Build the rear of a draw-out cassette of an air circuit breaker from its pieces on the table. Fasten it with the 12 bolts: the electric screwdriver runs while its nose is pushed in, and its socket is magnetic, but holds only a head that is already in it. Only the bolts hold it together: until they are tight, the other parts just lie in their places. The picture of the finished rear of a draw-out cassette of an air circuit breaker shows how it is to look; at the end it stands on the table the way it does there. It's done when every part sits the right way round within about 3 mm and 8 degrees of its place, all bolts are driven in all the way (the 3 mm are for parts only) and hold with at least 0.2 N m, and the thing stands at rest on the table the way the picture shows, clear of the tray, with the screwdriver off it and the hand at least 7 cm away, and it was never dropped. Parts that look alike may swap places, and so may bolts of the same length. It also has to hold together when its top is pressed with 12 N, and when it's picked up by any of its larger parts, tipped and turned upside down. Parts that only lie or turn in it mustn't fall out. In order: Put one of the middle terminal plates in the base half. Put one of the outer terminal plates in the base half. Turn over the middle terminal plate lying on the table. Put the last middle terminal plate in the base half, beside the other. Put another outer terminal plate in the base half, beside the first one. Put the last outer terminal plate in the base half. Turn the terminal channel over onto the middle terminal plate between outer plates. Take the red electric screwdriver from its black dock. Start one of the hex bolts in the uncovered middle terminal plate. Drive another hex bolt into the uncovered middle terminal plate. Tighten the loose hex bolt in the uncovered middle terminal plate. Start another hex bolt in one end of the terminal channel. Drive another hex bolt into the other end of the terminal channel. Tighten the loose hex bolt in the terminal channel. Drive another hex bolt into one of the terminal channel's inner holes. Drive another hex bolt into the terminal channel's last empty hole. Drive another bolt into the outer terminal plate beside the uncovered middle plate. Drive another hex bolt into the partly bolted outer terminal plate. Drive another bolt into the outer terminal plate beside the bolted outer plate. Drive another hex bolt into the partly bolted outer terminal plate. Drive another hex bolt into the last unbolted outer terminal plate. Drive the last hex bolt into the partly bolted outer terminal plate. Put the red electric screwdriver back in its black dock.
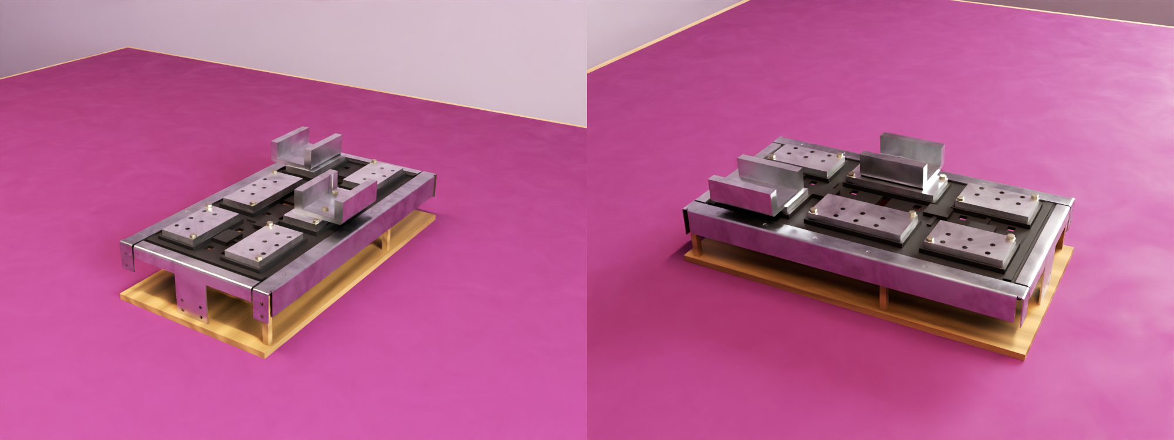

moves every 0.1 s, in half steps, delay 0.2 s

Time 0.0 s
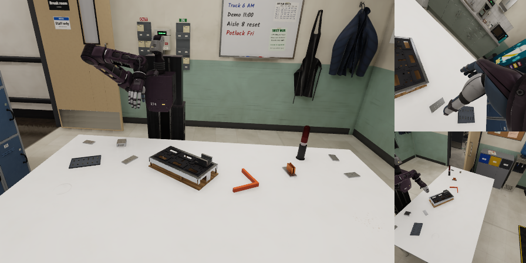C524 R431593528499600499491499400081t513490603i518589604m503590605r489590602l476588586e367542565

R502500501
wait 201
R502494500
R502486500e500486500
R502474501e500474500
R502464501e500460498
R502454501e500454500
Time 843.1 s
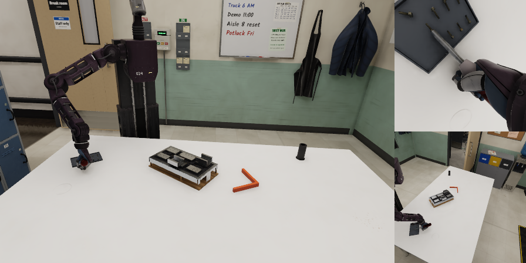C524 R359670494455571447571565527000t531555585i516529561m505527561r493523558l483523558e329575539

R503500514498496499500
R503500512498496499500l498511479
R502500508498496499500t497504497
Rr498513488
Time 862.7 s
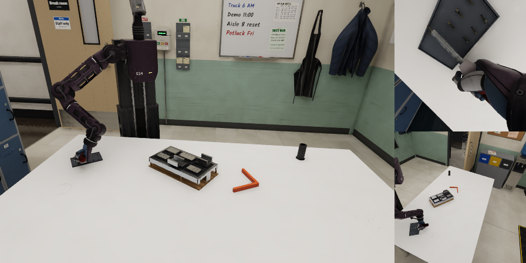C524 R350662500417530453532595503000t530555585i516529561m505527561r493523558l482523558e333586542

hold
hold
Rr498513489
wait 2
R502496501501500496500l500512479
R502494500500500492500
R502490500499500486500
R502488500497500480500
R500486500498500474500
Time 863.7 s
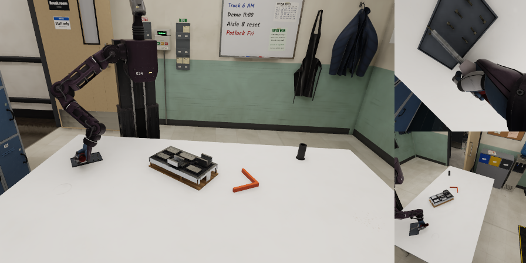C524 R350661500418532453535594503000t530555585i516529561m505527561r493523558l483523558e333585542

R500484500498500467500
R498482500497500462500l498511479
R500482502497500460500
R504480501497500462500
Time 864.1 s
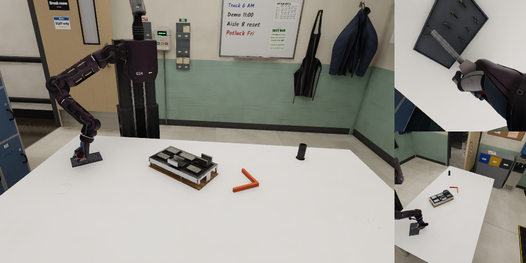C524 R350659499424544452550587501000t530555585i516529561m505527561r493523558l483523558e327578543

R514478499498498464500
R532470495495494468500
R551462490494490475500
R572456485491488480500i502509484
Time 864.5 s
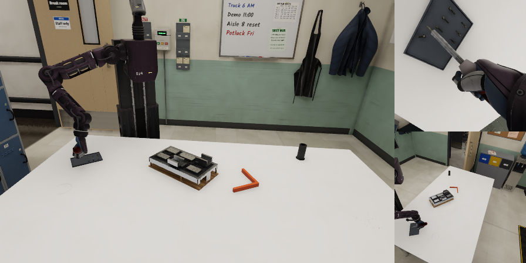C524 R351656499438561451571571499000t530555585i516529561m505527561r493523558l482523558e321566543

R588454483490486482500
R595456484490486484500
R594454482490486486500
R592456482490486486500
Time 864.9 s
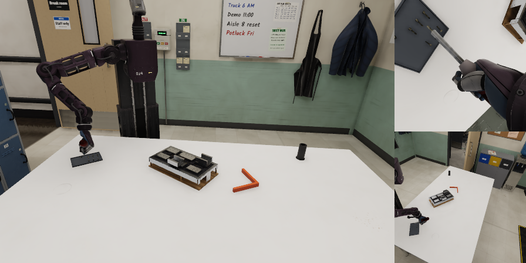C524 R365648496452567443581559502000t530555585i516529561m505527561r493523558l482523558e321563542

R595458484488484484500
R599466483488484484500
R600472478488484484500
R600476478490484484500
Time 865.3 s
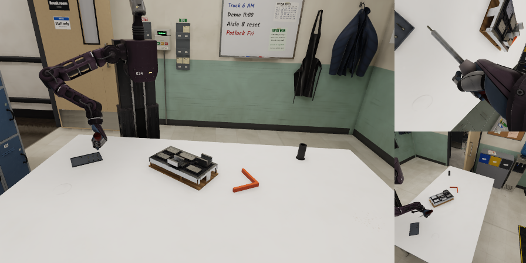C524 R384639493465566434586551506000t530555585i516529561m505527561r493523558l482523558e324569540

R596476481490484484500r498512488
R597476483488484482500
R599476483488484482500t498504498
R599476483488484484500
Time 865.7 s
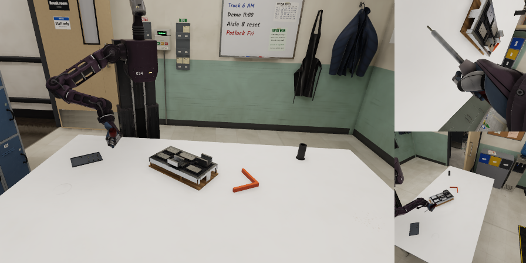C524 R404634488480564426590542512000t530555585i516529561m505527561r493523558l482523558e332579537

R599472485488484484500
R597470485488484482500
R598470487490484482500
R597474485490484484500
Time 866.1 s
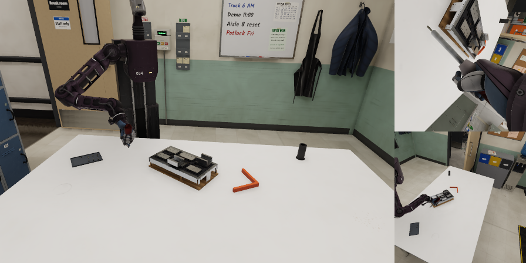C524 R425629484496558419592533519000t530555586i516529561m505527561r493523558l482523558e343588533

R597474483490484484500
R595478484488484484500r498513489
R593482484488484484500
R595488486488484484500
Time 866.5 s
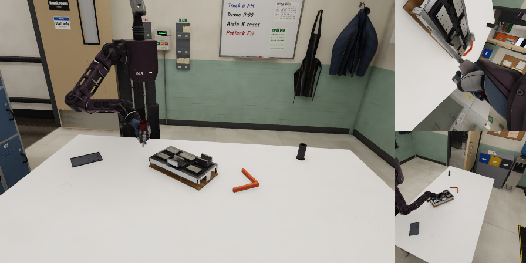C524 R445623481511552415593524527000t530555586i516529561m505527561r493523558l482523557e356593529

R600494489490482482500
R602498488490482482500
R599502485490484484500
R588502483490486486500
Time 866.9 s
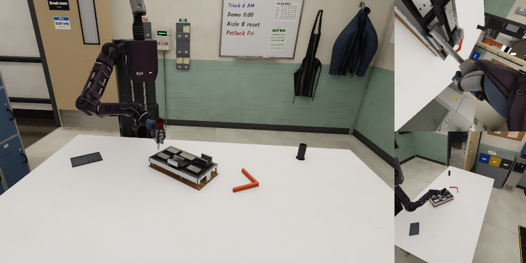C524 R465621477526542413592517536000t530555586i516529561m505527561r493523558l482523557e370596526

R575502486491488488500
R555506491493490489500
R538510497496492493500
R521518501l498511479
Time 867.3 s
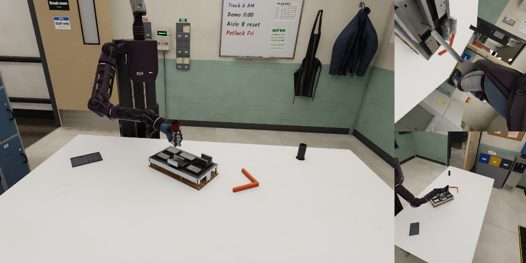C524 R484621473538533414589510544000t530555586i516529561m505527561r493523558l482523557e385596524

R512522505500498498500
R504526507
R500524510
R498516509
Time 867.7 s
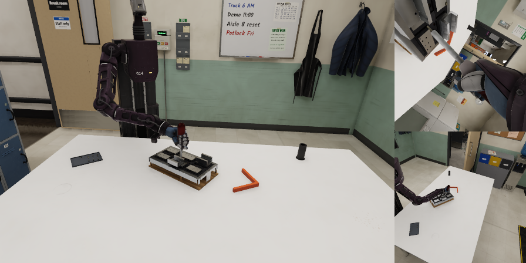C524 R490624473543529414588508546000t530555586i516529561m505527561r493523558l482523557e391596524

Rr499513489l499511479
R499500502500500502500
hold
hold
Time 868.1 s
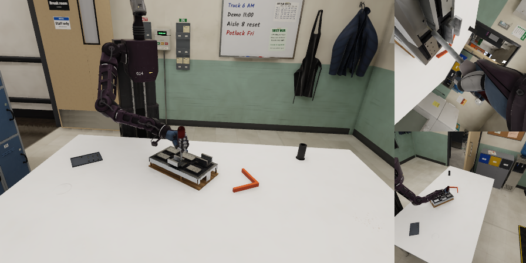C524 R489628474543529414588508547000t530555586i516529561m505527561r493523558l482523557e391598526

hold
hold
hold
hold
hold
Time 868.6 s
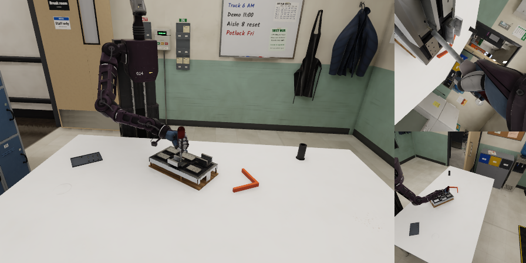C524 R489628474543529414588508547000t530555586i516529561m505527561r493523558l482523557e391598526

Rt499504497
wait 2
Rr498513488
Rt498503498i502509484
hold
Rt498503499
hold
R501498506r498513489
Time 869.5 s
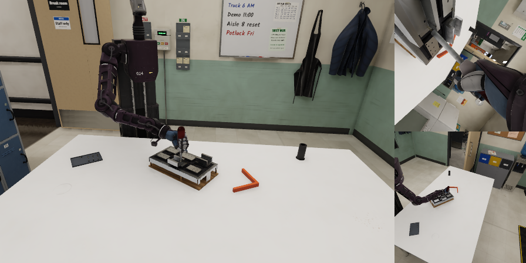C524 R489628474543529414588508547000t531555584i517529561m505527561r493523558l482523557e391598526

R504500507500500502500
R504502509
R502502510
R502502508
R499502504
